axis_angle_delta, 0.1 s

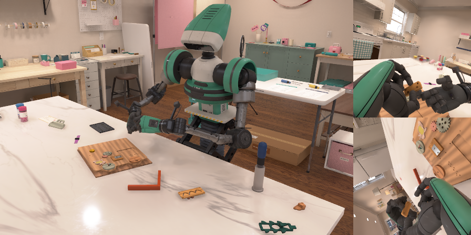R 463 -98 193, 31 85 43, 60 18 -78, 32, tips 16 14 108, 16 80 109, 6 44 74, -10 40 66, -21 39 60. L 477 -52 193, -24 -86 -46, -81 43 -39, 4, tips 17 -33 106, 19 -59 108, 6 -45 63, -10 -43 56, -22 -42 51. Base. Camera 1370 989 713, -70 -64 -34, -68 73 2

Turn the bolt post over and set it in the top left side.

right position: 0.0 0.0 0.0; gripper: 3.3; thumb: 0.0 0.0 0.1; index: 0.0 0.0 0.0; middle: 0.0 0.0 0.0; ring: 0.0 0.0 0.0; little: 0.0 0.0 0.0
left position: -0.4 -2.4 0.7; rotation: -0.48 -0.37 -0.80 5.9; gripper: 0.0; thumb: 0.0 -0.6 -0.3; index: 0.2 0.9 -0.4; middle: 0.0 0.0 0.0; ring: 0.0 0.0 0.0; little: 0.0 0.0 0.0
